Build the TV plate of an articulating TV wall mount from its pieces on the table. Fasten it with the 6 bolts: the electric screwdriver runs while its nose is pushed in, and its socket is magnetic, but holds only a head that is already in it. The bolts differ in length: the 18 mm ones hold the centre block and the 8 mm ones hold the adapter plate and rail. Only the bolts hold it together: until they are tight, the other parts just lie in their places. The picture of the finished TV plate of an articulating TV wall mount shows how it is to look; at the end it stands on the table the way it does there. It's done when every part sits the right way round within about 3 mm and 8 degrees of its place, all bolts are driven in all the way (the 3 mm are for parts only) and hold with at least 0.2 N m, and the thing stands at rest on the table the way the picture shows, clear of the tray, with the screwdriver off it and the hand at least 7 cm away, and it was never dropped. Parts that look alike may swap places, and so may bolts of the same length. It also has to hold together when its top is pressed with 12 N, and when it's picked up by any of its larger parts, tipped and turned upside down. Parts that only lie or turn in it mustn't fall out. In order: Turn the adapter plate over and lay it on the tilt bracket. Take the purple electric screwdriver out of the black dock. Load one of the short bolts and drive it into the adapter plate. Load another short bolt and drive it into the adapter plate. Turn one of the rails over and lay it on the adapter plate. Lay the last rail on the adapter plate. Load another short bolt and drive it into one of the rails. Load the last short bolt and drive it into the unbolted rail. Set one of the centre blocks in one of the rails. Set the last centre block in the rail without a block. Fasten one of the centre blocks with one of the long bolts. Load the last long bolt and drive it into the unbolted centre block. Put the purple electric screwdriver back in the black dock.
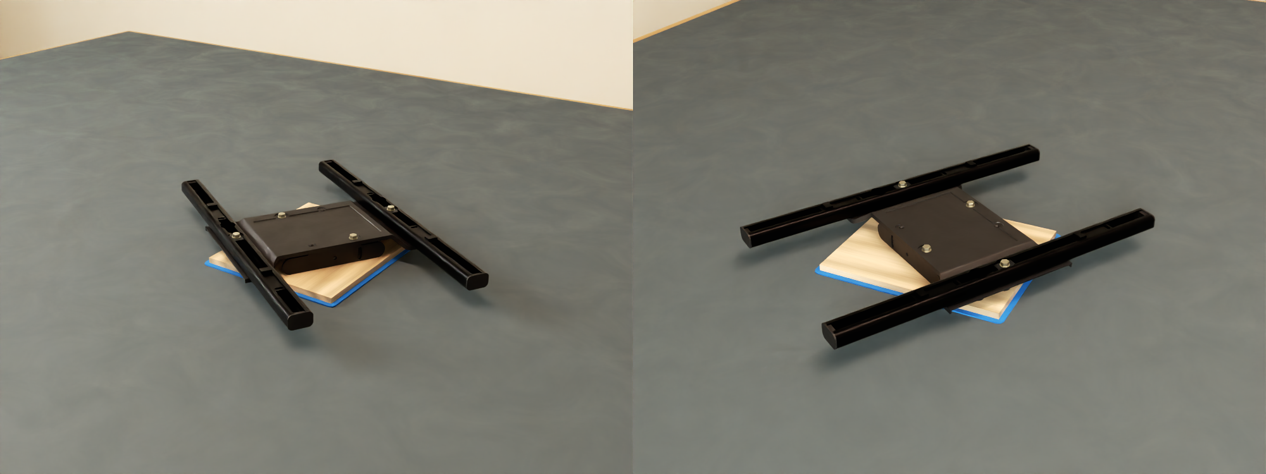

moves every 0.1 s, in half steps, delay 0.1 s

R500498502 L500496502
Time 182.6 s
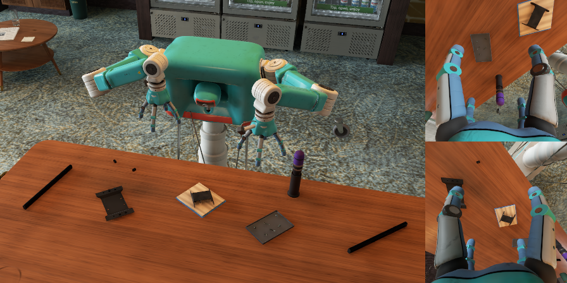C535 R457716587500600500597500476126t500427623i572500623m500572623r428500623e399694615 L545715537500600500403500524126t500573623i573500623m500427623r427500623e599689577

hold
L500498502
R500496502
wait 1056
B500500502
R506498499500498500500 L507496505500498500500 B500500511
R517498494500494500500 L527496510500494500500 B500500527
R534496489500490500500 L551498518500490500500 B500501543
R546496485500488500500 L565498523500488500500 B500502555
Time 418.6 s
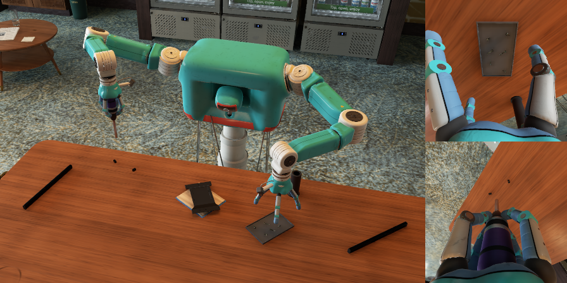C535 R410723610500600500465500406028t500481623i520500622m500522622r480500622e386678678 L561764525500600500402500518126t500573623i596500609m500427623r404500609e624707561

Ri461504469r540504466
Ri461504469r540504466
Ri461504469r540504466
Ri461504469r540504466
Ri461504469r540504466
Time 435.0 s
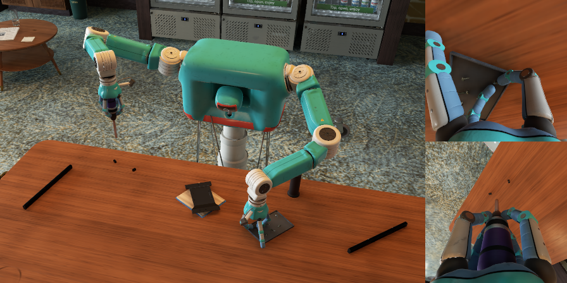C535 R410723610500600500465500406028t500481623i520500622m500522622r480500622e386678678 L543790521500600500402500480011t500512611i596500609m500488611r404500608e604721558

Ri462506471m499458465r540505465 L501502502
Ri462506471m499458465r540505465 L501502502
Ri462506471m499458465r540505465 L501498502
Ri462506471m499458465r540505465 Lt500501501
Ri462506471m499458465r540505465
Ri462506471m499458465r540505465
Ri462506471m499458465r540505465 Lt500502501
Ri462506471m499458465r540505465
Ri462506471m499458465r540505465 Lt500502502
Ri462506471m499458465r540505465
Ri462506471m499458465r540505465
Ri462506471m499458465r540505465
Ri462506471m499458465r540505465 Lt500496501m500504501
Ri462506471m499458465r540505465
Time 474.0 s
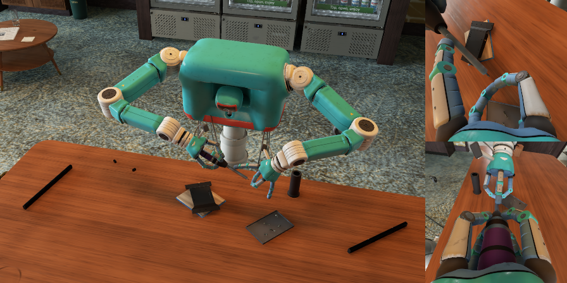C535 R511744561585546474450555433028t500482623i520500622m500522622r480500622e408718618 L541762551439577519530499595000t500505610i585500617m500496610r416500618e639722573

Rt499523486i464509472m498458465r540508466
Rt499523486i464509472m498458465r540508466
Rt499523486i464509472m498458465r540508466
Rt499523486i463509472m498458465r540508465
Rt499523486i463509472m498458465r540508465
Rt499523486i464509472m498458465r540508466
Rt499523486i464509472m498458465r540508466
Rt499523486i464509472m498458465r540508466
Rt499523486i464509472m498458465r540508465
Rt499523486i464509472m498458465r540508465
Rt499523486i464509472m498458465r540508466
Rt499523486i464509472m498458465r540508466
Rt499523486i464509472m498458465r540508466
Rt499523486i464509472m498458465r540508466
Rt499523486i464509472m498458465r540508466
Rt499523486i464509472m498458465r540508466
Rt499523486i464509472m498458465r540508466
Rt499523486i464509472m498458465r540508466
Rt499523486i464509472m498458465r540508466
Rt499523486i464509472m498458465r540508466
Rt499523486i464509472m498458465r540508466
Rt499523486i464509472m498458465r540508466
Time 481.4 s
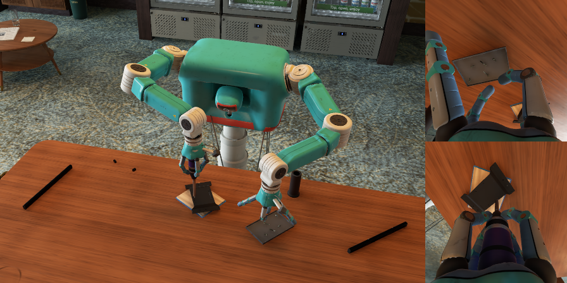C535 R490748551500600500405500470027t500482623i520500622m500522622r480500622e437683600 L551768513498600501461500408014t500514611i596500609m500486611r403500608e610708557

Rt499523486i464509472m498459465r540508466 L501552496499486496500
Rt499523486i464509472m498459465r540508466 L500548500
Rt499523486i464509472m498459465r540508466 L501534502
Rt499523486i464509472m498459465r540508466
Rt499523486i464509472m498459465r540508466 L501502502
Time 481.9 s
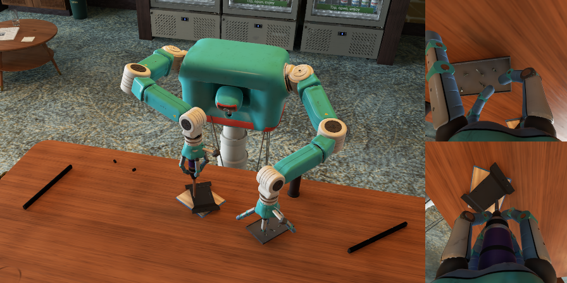C535 R490748551500600500405500470027t500482623i520500622m500522622r480500622e437683600 L551779512500600500470500405015t500514611i596500609m500486611r403500608e607713557

Rt499523486i464509472m498459465r540508466
Rt499523486i464509472m498459465r540508466
Rt499523486i464509472m498459465r540508466
Rt499523486i464509472m498459465r540508466
Rt499523486i464509472m498459465r540508466
Rt499523486i464509472m498459465r540508466
Rt499523486i464509472m498459465r540508466
Rt499523486i464509472m498459466r540508466
Rt499523486i464509472m498459466r540508466
Rt499523486i464509473m498459466r540508466
Rt499523486i464509472m498459465r540508466
Rt499523486i464509472m498459465r540508466
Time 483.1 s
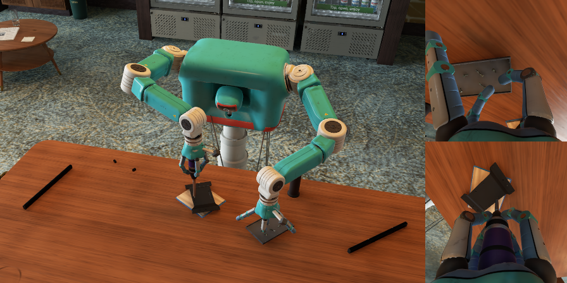C535 R490748551500600500405500470027t500482623i520500622m500522622r480500622e437683600 L551779512500600500470500405015t500514611i596500609m500486611r403500608e607714557

Rt499523486i464509472m498459466r540508466
Rt499523486i464509472m498459466r540508466
Rt499523486i464509472m498459466r540508466
Rt499523486i464509472m498459466r540508466
Rt499523486i464509472m498459466r540508466
Rt499523486i464509472m498459466r540508466
Rt499523486i464509472m498459466r540508466
Rt499523486i464509472m498459466r540508466
Rt499523486i464509472m498459466r540508466
Rt499523486i464509472m498459466r540508466
Rt499523486i464509472m498459466r540508466
Rt499523486i464509472m498459466r540508466
Rt499523486i464509472m498459466r540508466
Rt499523486i464509472m498459466r540508466
Rt499523486i464509472m498459466r540508466
Rt499523486i464509472m498459466r540508466
Rt499523486i464509472m498459466r540508466
Rt499523486i464509472m498459466r540508466
Rt499523486i464509472m498459466r540508466
Rt499523486i464509472m498459466r540508466
Rt499523486i464509472m498459466r540508466
Rt499523486i464509472m498459466r540508466
Rt499523486i464509472m498459466r540508466
Rt499523486i464509472m498459466r540508466
Rt499523486i464509472m498459466r540508466
Rt499523486i464509472m498459466r540508466
Rt499523486i464509472m498459466r540508466
Rt499523486i464509472m498459466r540508466
Rt499523486i464509472m498459466r540508466
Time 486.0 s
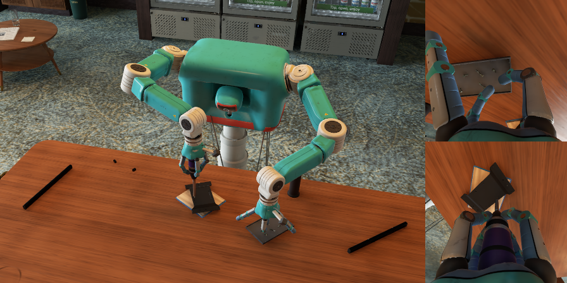C535 R490748551500600500405500470027t500482623i520500622m500522622r480500622e437683600 L551779512500600500470500405015t500514611i596500609m500486611r403500608e607714557

Rt499523486i464509472m498459466r540508466
Rt499523486i464509472m498459466r540508466
Rt499523486i464509472m498459466r540508466
Rt499523486i464509472m498459466r540508466
Rt499523486i464509472m498459466r540508466
Rt499523486i464509472m498459466r540508466
Rt499523486i464509472m498459466r540508466
Rt499523486i464509472m498459466r540508466
Rt499523486i464509472m498459466r540508466
Rt499523486i464509472m498459466r540508466
Rt499523486i464509472m498459466r540508466
Rt499523486i464509472m498459466r540508466
Rt499523486i464509472m498459466r540508466
Rt499523486i464509472m498459466r540508466
Rt499523486i464509472m498459466r540508466
Rt499523486i464509472m498459466r540508466
Rt499523486i464509472m498459466r540508466
Rt499523486i464509472m498459466r540508466
R501500502t499523486i464509472m497459466r540508466
R500508500t499523486i464509472m497459466r540508466
R500508500t499523486i464509472m497459466r540508466
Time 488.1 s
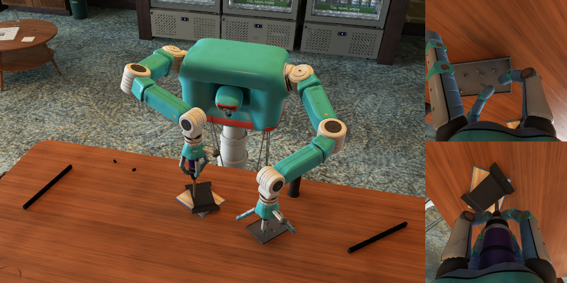C535 R490749551500600500405500470027t500482623i520500622m500522622r480500622e437683600 L551779512500600500470500405015t500514611i596500609m500486611r403500608e607714557

R501502502t499523486i464509472m497459466r540508466
Rt499523486i464509472m497459466r540508466
Rt499523486i464509472m497459466r540508466
Rt499523486i464509472m497459466r540508466
Rt499523486i464509472m497459466r540508466
Rt499523486i464509472m497459466r540508466
Rt499523486i464509472m497459466r540508466
Rt499523486i464509472m497459466r540508466
R499496502t499523486i464509472m497459466r540508466
R499498502t499523486i464509472m497459466r540508466
R501500502t499523486i464509472m497459466r540508466 L501496502
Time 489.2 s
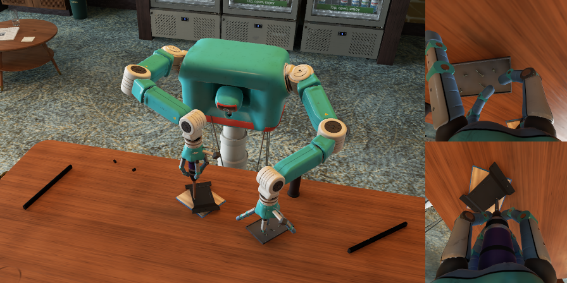C535 R489751551500600500405500470027t500482623i520500622m500522622r480500622e437684600 L551779512500600500470500405015t500514611i596500609m500486611r403500608e607714557

R501500504t499523486i464509472m497459466r540508466
R501500502t499523486i464509472m497459466r540508466
R501500502t499523486i464509472m497459466r540508466
R501502502t499523486i464509472m497459466r540508466
R501504502t499523486i464509472m497459466r540508466
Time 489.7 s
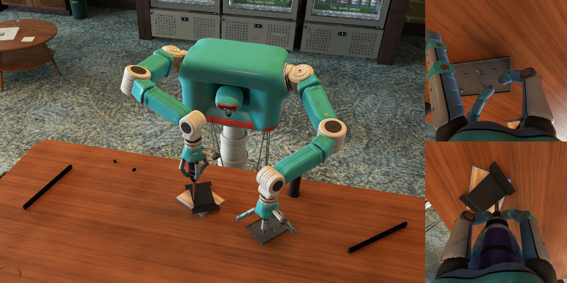C535 R489751551500600500405500470027t500482623i520500622m500522622r480500622e437685600 L551779512500600500469500405015t500514611i596500609m500486611r403500608e607714557

R501494502t499523486i464509473m497459466r540508466
Rt499523486i464509473m497459466r540508466
Rt499523486i464509472m497459466r540508466
R501496502t499523486i464509472m497459466r540508466
Rt499523486i464509472m497459466r540508466
Rt499523486i464509472m497459466r540508466
Rt499523486i464509472m497459466r540508466
Rt499523486i464509472m497459466r540508466
Rt499523486i464509472m497459466r540508466
Rt499523486i464509472m497459466r540508466
Rt499523486i464509472m497459466r540508466
Rt499523486i464509472m497459466r540508466
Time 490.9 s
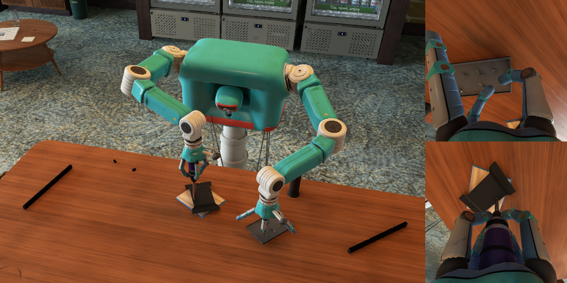C535 R489751551500600500405501470027t500482623i520500622m500522622r480500622e437685600 L551779512500600500470500405015t500514611i596500609m500486611r403500608e607714557

R501498502t499523486i464509472m497459466r540508466
R502498501t499523486i464509472m497459466r540508466
Rt499523486i464509472m497459466r540508466
Rt499523486i464509473m497459466r540508466
Rt499523486i464509473m497459466r540508466
Rt499523486i464509472m497459466r540508466
R502498499t499523486i464509472m497459466r540508466
Rt499523486i464509472m497459466r540508466
R502496501t499523486i464509472m497459466r540508466
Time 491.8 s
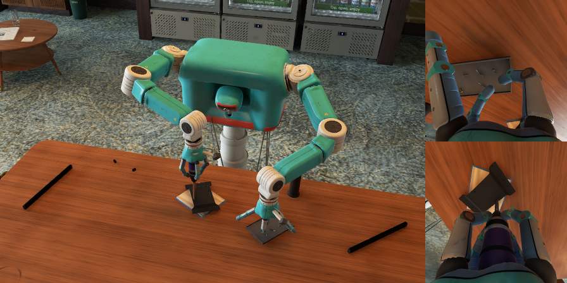C535 R490752551500600500405500470027t500482623i520500622m500522622r480500622e437685600 L551779512500600500470500405015t500514611i596500609m500486611r403500608e607714557

Rt499523486i464509472m497459466r540508466
R502494501t499523486i464509472m497459466r540508466
R502496501t499523486i464509472m497459466r540508466
R501498502t499523486i464509472m497459466r540508466
R499500502t499523486i464509472m497459466r540508466
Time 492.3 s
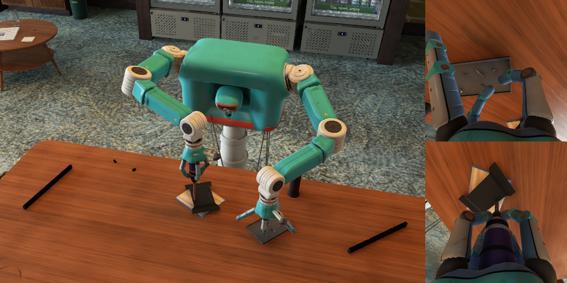C535 R490752551500600500405500470027t500482623i520500622m500522622r480500622e437685600 L551779512500600500469500405015t500514611i596500609m500486611r403500608e607714557

Rt499523486i464509473m497459466r540508466
R499498502t499523486i464509473m497459466r540508466
Rt499523486i464509472m497459466r540508466
R501498502t499523486i464509472m497459466r540508466
R501500502t499523486i464509473m497459466r540508466
Rt499523486i464509473m497459466r540508466
Rt499523486i464509473m497459466r540508466
Rt499523486i464509472m497459466r540508466
Rt499523486i464509472m497459466r540508466e484598496
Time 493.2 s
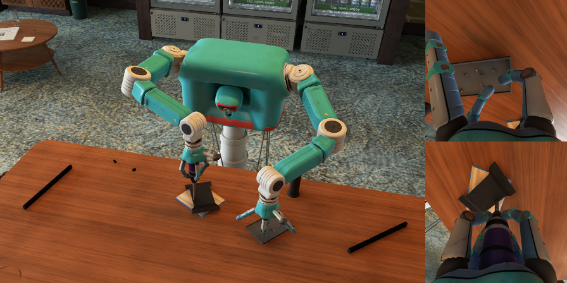C535 R490753551500600500405500470027t500482623i520500622m500522622r480500622e437685600 L551779512500600500470500405015t500514611i596500609m500486611r403500608e607714557

Rt499523486i464509473m497459466r540508466 Le500500500
R496498501t499523486i464510473m497459467r540508465e494542502
Rt499523486i464509473m497459466r539509467
Rt499523486i464509472m497459466r539509467
R500504500t499523486i464509472m497459466r540508466
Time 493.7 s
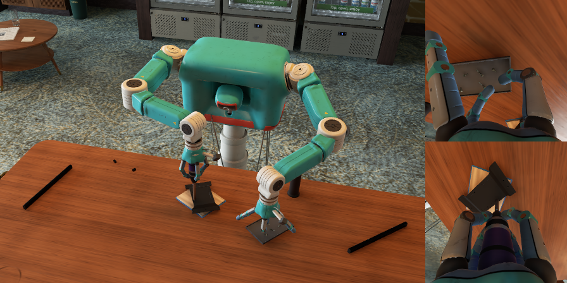C535 R490753551500600500405500470027t500482623i520500622m500522622r480500622e435698599 L551779512500600500470500405015t500514611i596500609m500486611r403500608e607713557

R501504502i464509472m497459466r540508466
Rt499523486i464509473m497459466r539509467
R501502502t499523486i464509473m497459467r539508467
R501504502i464509472m497459466r540508466
R501504502t499523486i464509473m497459467r540508467
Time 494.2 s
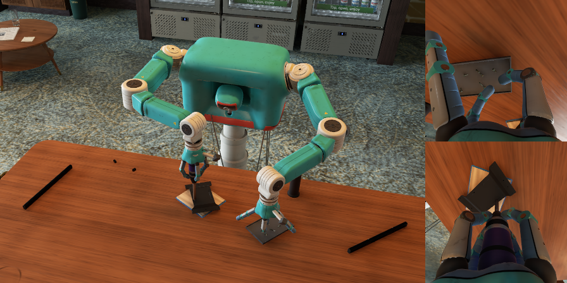C535 R490753551500600500405500470027t500482623i520500622m500522622r480500622e435698599 L551779512500600500469500405015t500514611i596500609m500486611r403500608e607713557

Rt499523486i464509473m497459467r539508467
R501504502t499523486i464509473m497459467r539508467
Rt499523486i464509473m497459467r540508467
R501504502t499523486i464509473m497459466r540508466
R501504502t499523486i464509473m497459467r540508467
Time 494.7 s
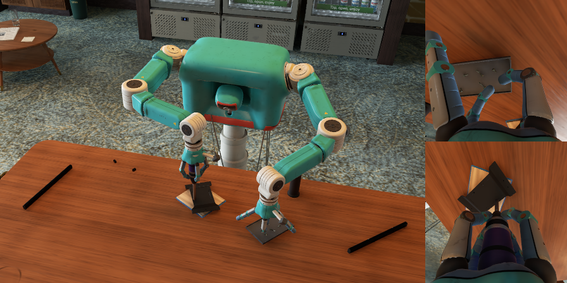C535 R490754551500600500405500470027t500482623i520500622m500522622r480500622e435698599 L551779512500600500470500405015t500514611i596500609m500486611r403500608e607713557

Rt499523486i464509473m497459467r539508467
R501504502t499523486i464509473m497459467r539508467
Rt499523486i464509473m497459467r540508467
R501504502i464509472m497459466r540508466
Rt499523486i464509473m497459467r540508467
